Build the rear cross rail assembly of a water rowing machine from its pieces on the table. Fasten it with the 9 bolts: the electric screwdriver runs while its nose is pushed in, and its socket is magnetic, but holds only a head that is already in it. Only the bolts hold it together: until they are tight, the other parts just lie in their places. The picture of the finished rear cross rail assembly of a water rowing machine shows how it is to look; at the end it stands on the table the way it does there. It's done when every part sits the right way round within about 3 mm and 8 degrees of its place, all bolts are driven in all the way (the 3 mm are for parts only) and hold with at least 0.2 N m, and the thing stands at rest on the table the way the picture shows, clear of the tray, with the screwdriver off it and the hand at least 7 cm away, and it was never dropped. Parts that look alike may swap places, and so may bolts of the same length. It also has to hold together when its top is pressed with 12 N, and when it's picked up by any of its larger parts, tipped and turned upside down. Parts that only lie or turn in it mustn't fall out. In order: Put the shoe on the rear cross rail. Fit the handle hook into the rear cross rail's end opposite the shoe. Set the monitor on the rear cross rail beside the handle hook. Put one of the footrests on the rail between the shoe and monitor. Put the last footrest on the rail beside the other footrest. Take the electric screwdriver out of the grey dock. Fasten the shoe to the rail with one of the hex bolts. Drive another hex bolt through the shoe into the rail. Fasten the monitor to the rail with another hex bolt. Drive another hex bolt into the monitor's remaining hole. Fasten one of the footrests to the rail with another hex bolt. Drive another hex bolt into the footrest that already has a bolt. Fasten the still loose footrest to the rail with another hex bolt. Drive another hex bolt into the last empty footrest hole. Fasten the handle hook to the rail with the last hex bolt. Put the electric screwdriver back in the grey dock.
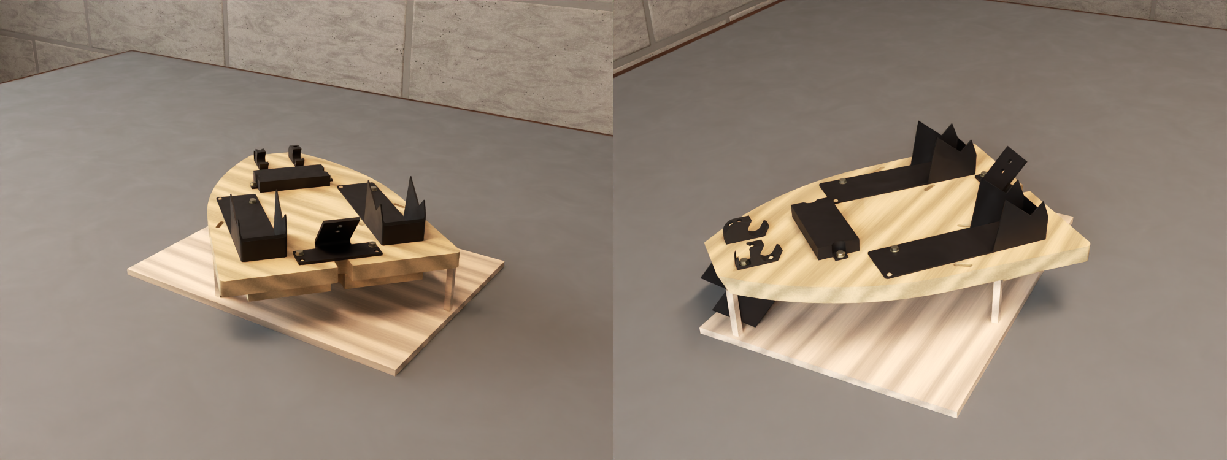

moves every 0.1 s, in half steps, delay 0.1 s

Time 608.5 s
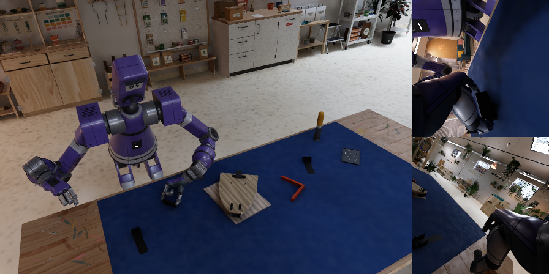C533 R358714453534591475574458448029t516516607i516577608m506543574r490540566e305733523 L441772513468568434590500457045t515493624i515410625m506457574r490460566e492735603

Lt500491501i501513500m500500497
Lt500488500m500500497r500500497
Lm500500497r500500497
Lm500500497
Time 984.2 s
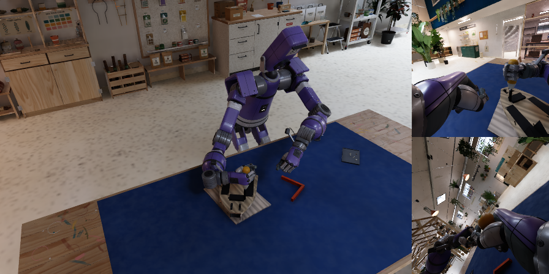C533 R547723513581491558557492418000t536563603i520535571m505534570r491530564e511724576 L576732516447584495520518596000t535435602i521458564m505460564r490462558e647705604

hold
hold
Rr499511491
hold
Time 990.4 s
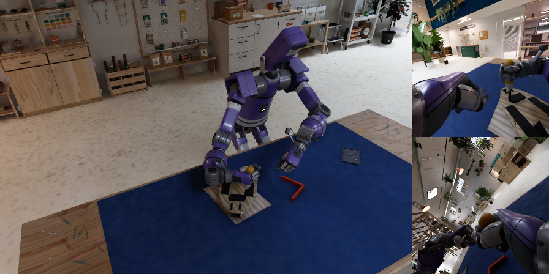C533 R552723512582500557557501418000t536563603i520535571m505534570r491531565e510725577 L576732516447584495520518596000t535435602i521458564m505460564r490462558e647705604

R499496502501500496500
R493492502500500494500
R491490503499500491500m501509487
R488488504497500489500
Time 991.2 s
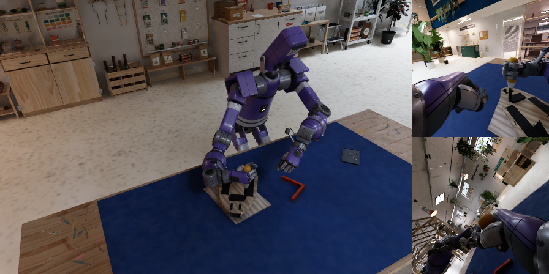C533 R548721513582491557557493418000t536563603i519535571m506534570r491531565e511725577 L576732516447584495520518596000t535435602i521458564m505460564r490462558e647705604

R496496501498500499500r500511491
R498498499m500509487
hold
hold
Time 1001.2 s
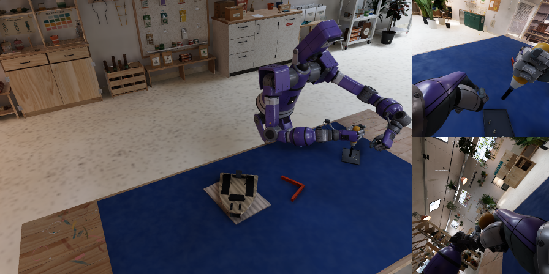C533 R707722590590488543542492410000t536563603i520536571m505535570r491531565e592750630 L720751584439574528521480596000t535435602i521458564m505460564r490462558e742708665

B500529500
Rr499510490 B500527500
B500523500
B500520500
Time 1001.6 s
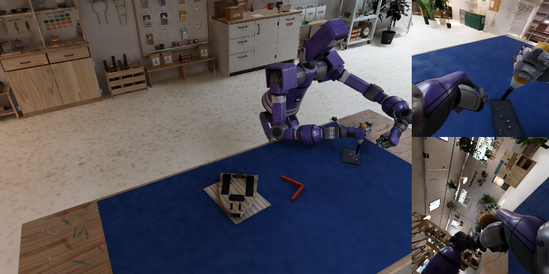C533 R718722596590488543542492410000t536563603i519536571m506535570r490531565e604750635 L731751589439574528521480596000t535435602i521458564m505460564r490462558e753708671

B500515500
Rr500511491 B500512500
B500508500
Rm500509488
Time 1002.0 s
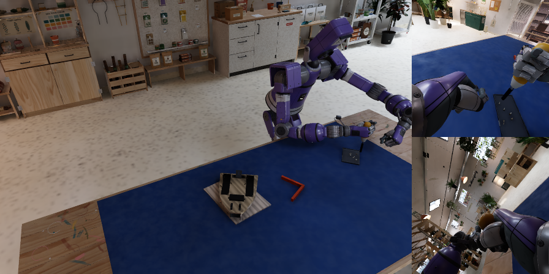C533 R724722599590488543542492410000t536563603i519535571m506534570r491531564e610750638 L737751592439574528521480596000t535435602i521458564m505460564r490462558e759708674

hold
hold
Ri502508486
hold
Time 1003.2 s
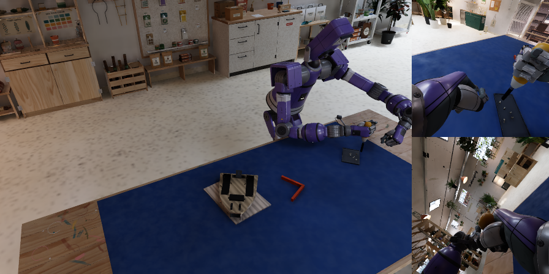C533 R725722599590488543542492410000t536563603i520536571m506535570r491531564e611750639 L738751593439574528521480596000t535435602i521458564m505460564r490462558e760708674

L498534499
L500550500
L503558499
Rr498510491 L502564501
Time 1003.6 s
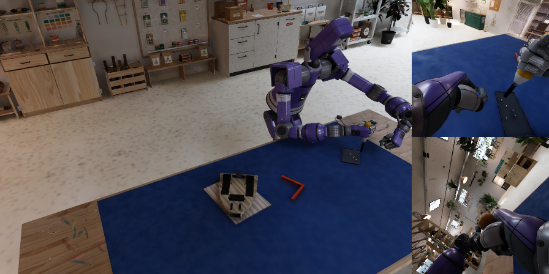C533 R725722599590488543542492410000t536563603i520536571m506535570r491531564e611750639 L738759593439574528521480596000t535435602i521458564m505460564r490462558e757712673

L500558500
Rm499509488 L500546500
L500530500
hold
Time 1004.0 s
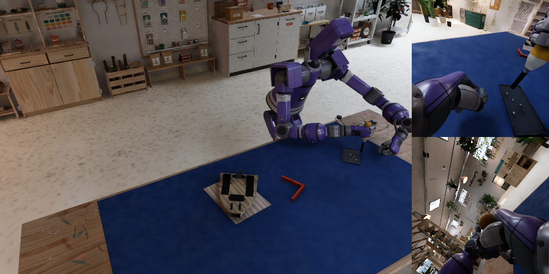C533 R725722599590488543542492410000t536563603i520535571m505535570r490531565e611750639 L738769593439574529521480596000t535435602i521458564m505460564r490462558e754715671

hold
Rr500510491
Rm500509487
hold
hold
hold
Rm501509488
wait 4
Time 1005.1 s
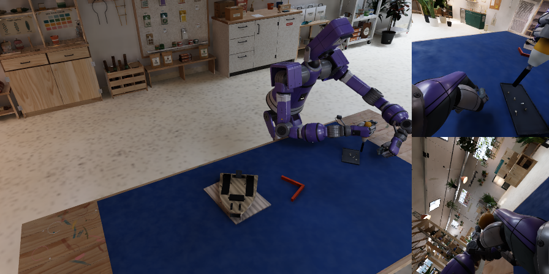C533 R725722599590488543542492410000t536563603i520536571m506535570r491531564e611750639 L738771593439574528521480596000t535435602i521458564m505460564r490462558e753715670

Rr499510490
hold
hold
hold
hold
Rm500509487
hold
hold
Ri501508486
hold
hold
Rm499509488
Rr499511491
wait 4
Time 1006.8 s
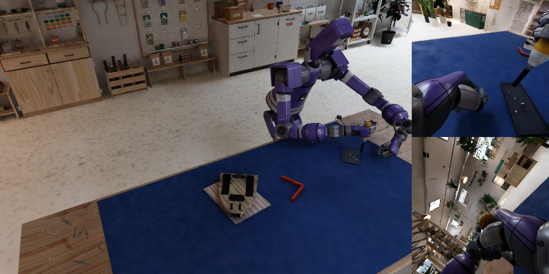C533 R725722599590488543542492410000t536563603i519535571m505535570r491531565e611750639 L738771593439574528521480596000t535435602i521458564m505460564r490462558e753715670

Rm500508487
hold
hold
Ri502508486m501509487
hold
hold
hold
Rr499510490
hold
hold
hold
hold
hold
Rm500509488
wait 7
R500498500
R498492506499498502500
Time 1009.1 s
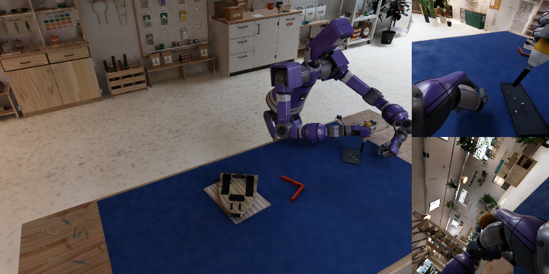C533 R725722599590488543542492410000t536563603i520535571m506535570r491531564e611750639 L738771593439574528521480596000t535435602i521458564m505460564r490462558e753715670

R494486511499492502500
R489496522499480502500r499511491
R482512534499466502500
R476522541499454502500m499509488
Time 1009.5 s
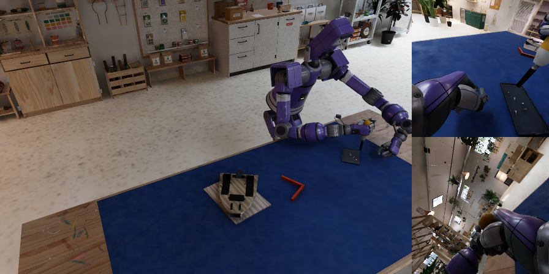C533 R723721603585489551551492414000t536563603i520535571m506535570r491531565e609750637 L738771593439574528521480596000t535435602i521458564m505460564r490462558e753715670

R472522539497446501500
R471518537497442501500
R472514535497440501500
R474512529497440501500
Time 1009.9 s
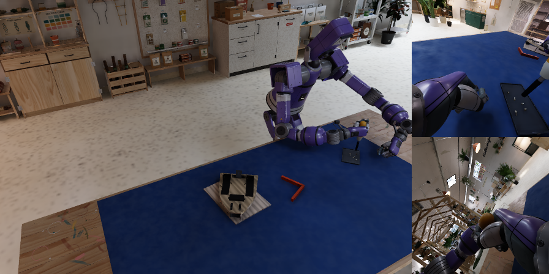C533 R716726612561489579579492439000t536563603i520536571m505535570r491531565e608748632 L738771593439574528521480596000t535435602i521458564m505460564r490462558e753715670

R473510525497440501500
R472510520499442502500m500509487
R470510520497442501500
R472508516497440501500m501509487
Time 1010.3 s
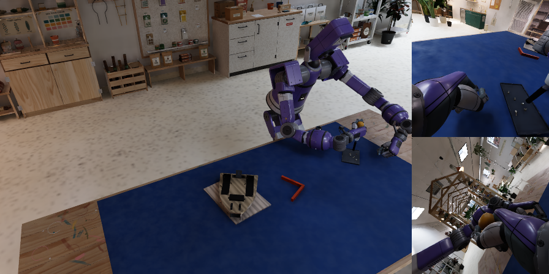C533 R709728618524489596597493475000t536563603i520536571m505535570r491531565e615742624 L738771593439574529521480596000t535435602i521458564m505460564r490462558e753715670

R475506513497440503500r499510490
R480506510497448501500e557454460
R482506509497456501500e549454466
R485504506497470501500
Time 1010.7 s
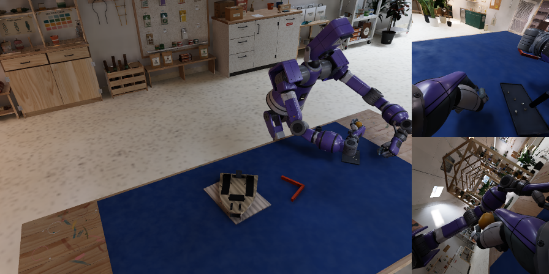C533 R703730621486489598599493513000t536563603i520535571m506535570r491531564e627734615 L738771593439574529521480596000t535435602i521458564m505460564r490462558e753715670

R492500504498480499500e525474483
R496502501498490499500
hold
R500498500 L500500500
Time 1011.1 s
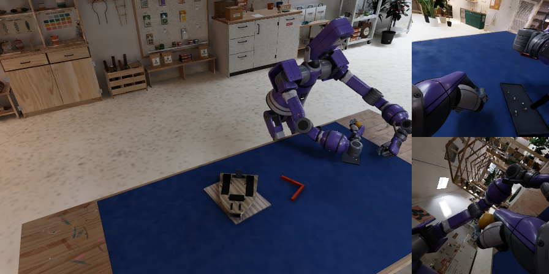C533 R701730621474489596596493525000t536563603i520535571m506535570r491531564e632729612 L738771593439574529521480596000t535435602i521458564m505460564r490462558e753715670

R502498501496500499500
hold
hold
Rm500509488
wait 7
Ri501508486
hold
hold
hold
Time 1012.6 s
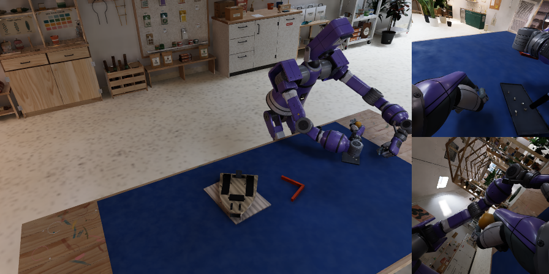C533 R701730621474490596596493526000t536563603i520535571m505535570r491531564e632729612 L738771593439574528521480596000t535435602i521458564m505460564r490462558e753715670

hold
hold
hold
hold
hold
hold
Rr499510491
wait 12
Ri502508487
Rm501509488
hold
hold
hold
hold
hold
Rm500509488
hold
hold
hold
hold
hold
hold
hold
R500494500
R503484497498502499500
R511478487498508499500
R528476473500518500500
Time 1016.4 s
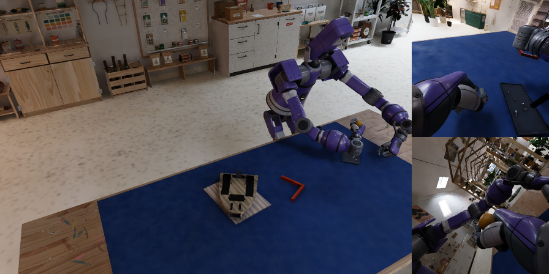C533 R701729621475491596597493525000t536563603i520535571m506535570r491531564e632729611 L738771593439574528521480596000t535435602i521458564m505460564r490462558e753715670

R545478460500528500500
R562480445498540499500
R571480439498548499500
R570478441498556499500
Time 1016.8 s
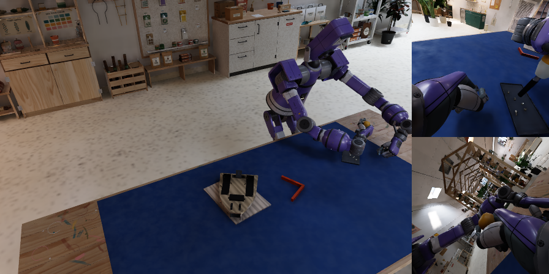C533 R713724611497491600600493502000t536563603i520535571m506535570r491531564e634726610 L738771593439574528521480596000t535435602i521458564m505460564r490462558e753715670

R562482453500560500500e468522508
R553492467500562500500
R544502483500560500500m500509488
R531508495500562500500
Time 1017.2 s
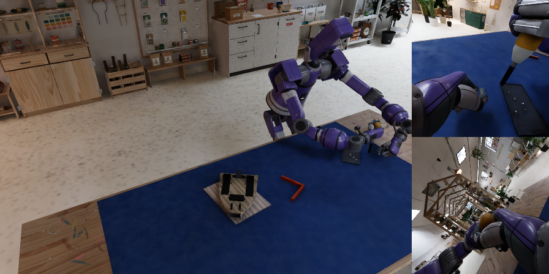C533 R727722602537491592592493462000t536563603i520535571m506535570r491531564e630729612 L738771593439574528521480596000t535435602i521458564m505460564r490462558e753715670

R518514510500562500500
R502520526500562500500e422556557
R493522535500558500500i501508486
R486520537500546500500
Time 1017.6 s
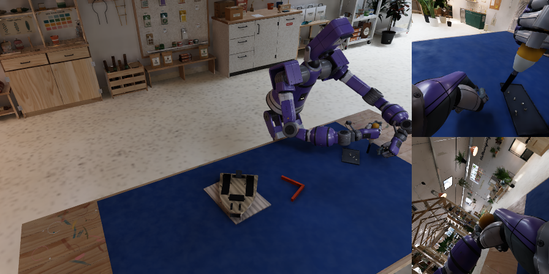C533 R731725604572491569568494427000t536563603i520535571m506535570r491531564e617741622 L738771593439574529521480596000t535435602i521458564m505460564r490462558e753715670

R488516538500536500500
R488514536498528499500e446464453
R488510532499522497500e455442424
R484514518500518500500e472444432
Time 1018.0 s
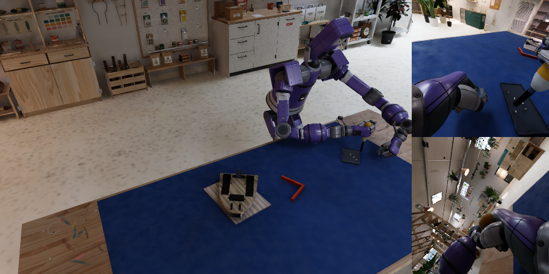C533 R729729611588490547547492412000t536563603i520535571m505535570r491531564e602738619 L738771593439574528521480596000t535435602i521458564m505460564r490462558e753715670

R490514505501512503500
Re496486486
hold
hold
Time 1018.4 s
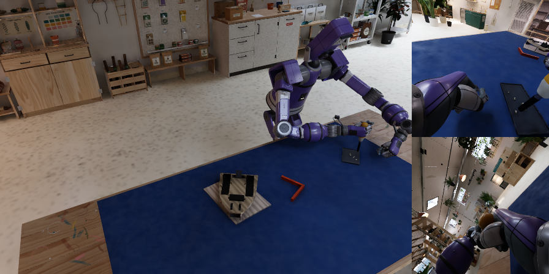C533 R727730612590490542542494409000t536563603i519535571m505535570r491531564e601735615 L738771593439574528521480596000t535435602i521458564m505460564r490462558e753715670

hold
hold
R500500500499500502500
hold
hold
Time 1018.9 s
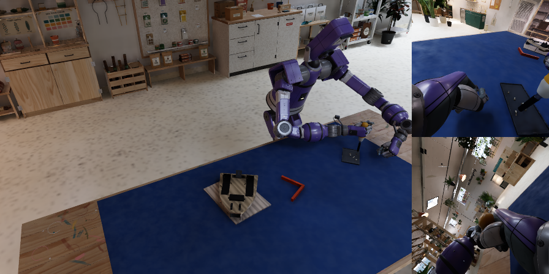C533 R727731612590490542542494409000t536563603i519535571m505535570r491531564e601735614 L738771593439574528521480596000t535435602i521458564m505460564r490462558e753715670

Rr500510491
hold
hold
hold
hold
hold
hold
Rr499510491
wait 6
Ri502509487
hold
hold
R500504500499500502500
R498510499
R498512499
R498512499499500504500
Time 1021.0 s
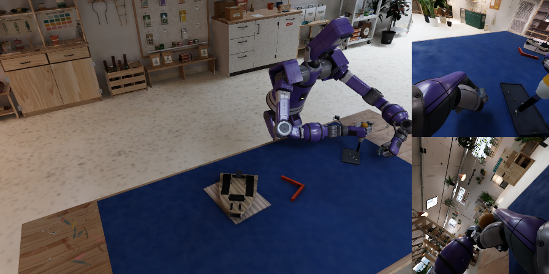C533 R727732612590491542542494409000t536563603i520536571m506535570r491531564e601735615 L738771593439574528521480596000t535435602i521458564m505460564r490462558e753715670

R500512500
R498514499
R498512499r498510491
R498508499
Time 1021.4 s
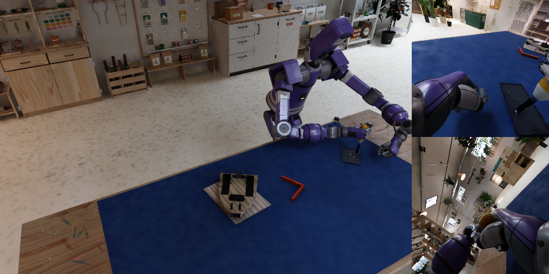C533 R727734612590492542542494409000t536563603i520536571m506535570r491531564e601736616 L738771593439574528521480596000t535435602i521458564m505460564r490462558e753715670

R500504500
R500506500
R500506500r499510491
R498506499
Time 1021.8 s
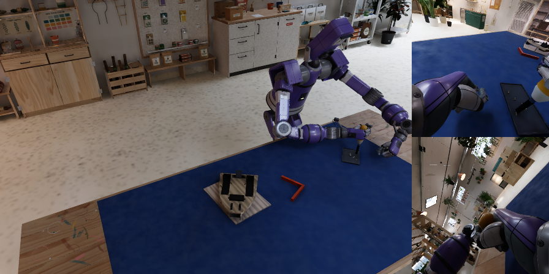C533 R727736612590492542542494409000t536563603i520536571m505535570r490531564e601737617 L738771593439574528521480596000t535435602i521458564m505460564r490462558e753715670

R499506497
R501508498
R500498500r500510491
Rm499509488
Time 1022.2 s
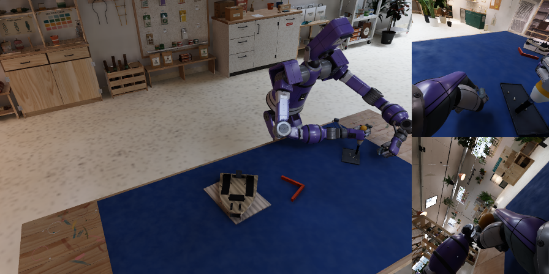C533 R727736612590492542542494409000t536563603i520536571m506535570r491531564e601737617 L738771593439574528521480596000t535435602i521458564m505460564r490462558e753715670

hold
Ri501508486
hold
R500500500
Rm500509488
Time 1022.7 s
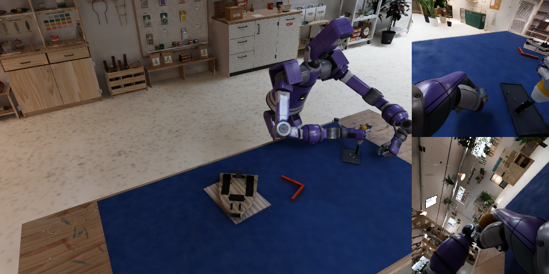C533 R727736612590492542542494409000t536563603i519536571m505535570r491532564e601737617 L738771593439574528521480596000t535435602i521458564m505460564r490462558e753715670

R503502499
Rr499510491
R504502501i502508486m501509488
hold
R502504501
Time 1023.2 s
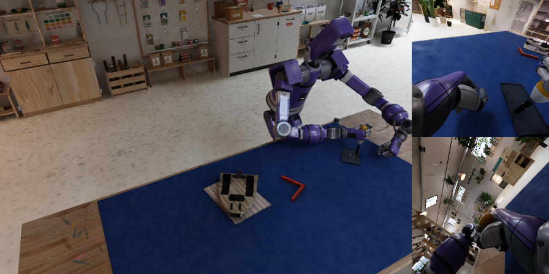C533 R727736612590492542542494409000t536563603i520536571m505535570r491532564e601737617 L738771593439574528521480596000t535435602i521458564m505460564r490462558e753715670

hold
R500502500
R500500500
R498500499
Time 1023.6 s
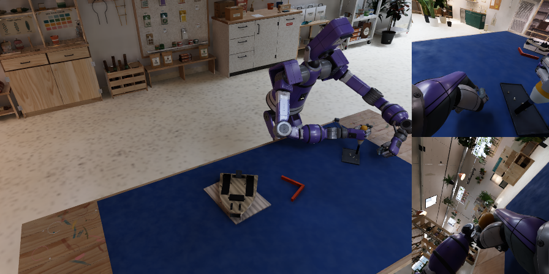C533 R728736612590493542542494409000t536563603i520536571m506535570r491531564e601737617 L738771593439574528521480596000t535435602i521458564m505460564r490462558e753715670

R496500499
R496498499
R498498499500498500500m500509488
hold
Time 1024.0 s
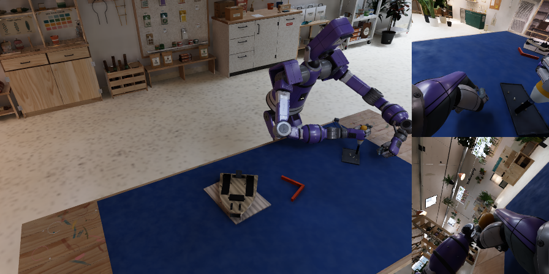C533 R727736612590492543542494410000t536563603i520536571m506535570r491531564e601737617 L738771593439574528521480596000t535435602i521458564m505460564r490462558e753715670

hold
hold
hold
Rm499509488e503536547
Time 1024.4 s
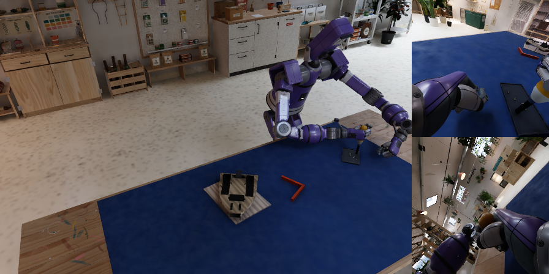C533 R727736612590492543543494410000t536563603i520536571m506535570r491531564e601737617 L738771593439574528521480596000t535435602i521458564m505460564r490462558e753715670

R502500501500504500500
R503504503500510500500i501508486
R510502503498520499500
R513502506500528500500
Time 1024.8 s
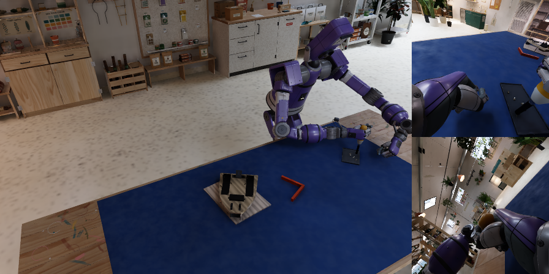C533 R728736612592492539538494408000t536563603i520536571m505535570r491532564e601741623 L738771593439574528521480596000t535435602i521458564m505460564r490462558e753715670

R514502509500530500500m500509488
R514502509500530500500
R515502507500524500500
R513500506502514501500m501509488
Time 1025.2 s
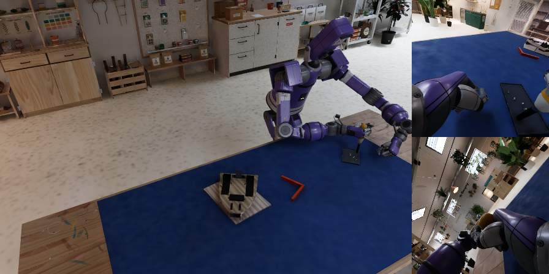C533 R731736613598492518517493402000t536563603i520536571m505535570r491532564e607744627 L738771593439574528521480596000t535435602i521458564m505460564r490462558e753715670

R513500504503506499500
R511500504501502498500
R511500504
R510500508
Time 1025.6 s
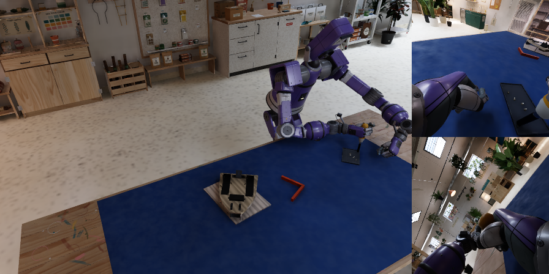C533 R733736613599492515514494401000t536563603i520536571m506535570r491531564e610745628 L738771593439574528521480596000t535435602i521458564m505460564r490462558e753715670

hold
R503500503
hold
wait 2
Re501520540
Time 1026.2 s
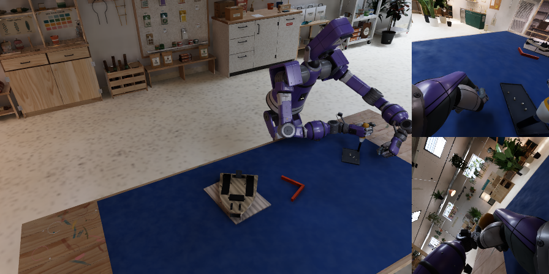C533 R734736614599493515514493401000t536563603i520536571m506535570r491531564e611745628 L738771593439574528521480596000t535435602i521458564m505460564r490462558e753715670

Rm500509488
hold
R502496501
R499490502
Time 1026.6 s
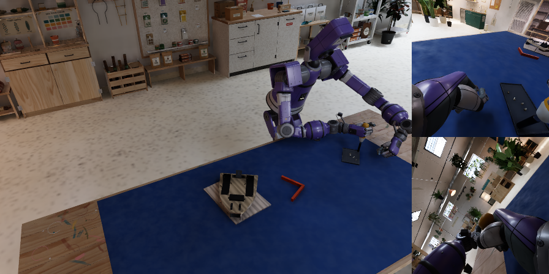C533 R734736614599493515514493401000t536563603i520536571m506535570r491531564e611747633 L738771593439574528521480596000t535435602i521458564m505460564r490462558e753715670

R499486496505506497500
R499486483511514499500
R500492466516522501500
R499498451524530504500i502508486
